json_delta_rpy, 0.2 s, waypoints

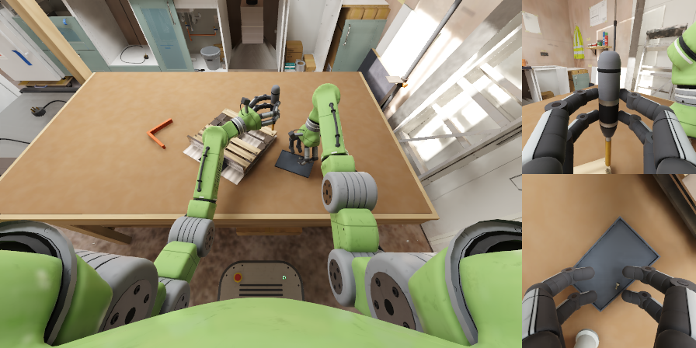R 555 -157 796, -16 18 -97, 92 38 -8, 35, tips 18 -25 131, 18 25 131, -18 25 130, -18 -25 130. L 678 -47 956, 64 -77 2, -77 -64 -2, 23, tips 19 19 146, 18 -20 146, -18 -20 146, -18 20 145. Base. Head 0 58. Camera 103 0 1392, 53 0 -85, 0 -100 0

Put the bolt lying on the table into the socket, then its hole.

{"right": {"position": {"x": -0.2, "y": -0.5, "z": -0.5}, "rotation": {"roll": -0.3, "pitch": 0.3, "yaw": -1.6}, "thumb": {"thumb_x": 0.0, "thumb_y": 0.1, "thumb_z": 0.0}, "index": {"index_x": 0.0, "index_y": 0.0, "index_z": -0.1}, "middle": {"middle_x": 0.0, "middle_y": 0.0, "middle_z": -0.1}, "ring": {"ring_x": 0.0, "ring_y": -0.7, "ring_z": 1.4}}, "left": {"position": {"x": -0.2, "y": -0.2, "z": 0.1}, "rotation": {"roll": 0.0, "pitch": 0.4, "yaw": 0.5}, "grip": 0.07, "thumb": {"thumb_x": -0.5, "thumb_y": -30.1, "thumb_z": -15.0}, "index": {"index_x": 0.0, "index_y": 44.1, "index_z": -27.0}, "middle": {"middle_x": 0.0, "middle_y": 43.0, "middle_z": -26.0}, "ring": {"ring_x": 0.0, "ring_y": -42.0, "ring_z": -26.0}}, "base": {"forward": 0.0, "left": -0.2, "turn_left": -0.1}, "head": {"pan": 0.4, "tilt": 0.1}}
